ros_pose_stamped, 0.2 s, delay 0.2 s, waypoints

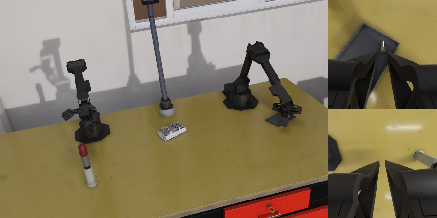R 353 -454 189, 0 0 -100, 100 4 0, 9. L 353 623 34, -47 39 -79, 64 77 0, 16. Camera 1875 -343 1095, -86 15 -49, 23 97 -10
right_pose: {position: {x: 0.3533, y: -0.4539, z: 0.1891}, orientation: {x: 0.692, y: 0.722, z: 0.002, w: 0.001}}
right_gripper: {position: 0.0092}
left_pose: {position: {x: 0.3535, y: 0.6235, z: 0.0343}, orientation: {x: -0.322, y: -0.889, z: -0.111, w: 0.307}}
left_gripper: {position: 0.0158}

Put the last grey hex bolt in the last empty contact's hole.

right_pose: {position: {x: 0.3534, y: -0.4538, z: 0.1889}, orientation: {x: 0.693, y: 0.721, z: 0.006, w: -0.005}}
left_pose: {position: {x: 0.3459, y: 0.6292, z: 0.0211}, orientation: {x: -0.318, y: -0.889, z: -0.111, w: 0.309}}
left_gripper: {position: 0.0154}
